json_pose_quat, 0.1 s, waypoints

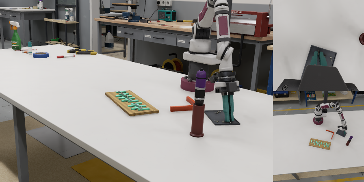R 295 384 778, 12 27 -96, 91 -41 0, 6. Camera 1346 1030 1213, -64 -71 -27, -75 66 2
{"arm": {"position": [0.295, 0.384, 0.778], "rotation": [0.081, -0.831, -0.537, -0.123], "gripper": 0.006}}

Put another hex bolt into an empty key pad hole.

{"arm": {"position": [0.295, 0.385, 0.778], "rotation": [0.078, -0.832, -0.535, -0.124]}}
